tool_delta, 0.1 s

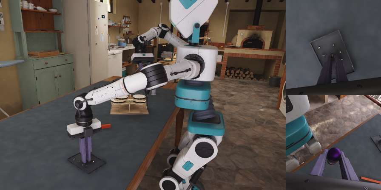R 40 267 1162, 25 80 -55, -91 0 -42, 35. L -225 532 775, 0 100 -1, 79 0 62, 10. Base. Camera 1311, 1 29 96, 100 -4 0

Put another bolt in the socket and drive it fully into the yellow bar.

R501500499500500500490 L500500503500500500500 B500500500
